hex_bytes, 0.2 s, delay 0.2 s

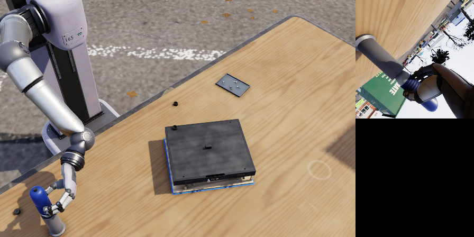R -334 882 444, -77 15 -62, 63 1 -78, 31, tips 13 18 104, 18 62 105, 3 63 105, -10 63 102. Base. Camera 1788, 1 77 64, 100 -1 0

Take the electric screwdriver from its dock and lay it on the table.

6858047C97FB7F7804CA98008008008008008007FF80A80D800800800800800800
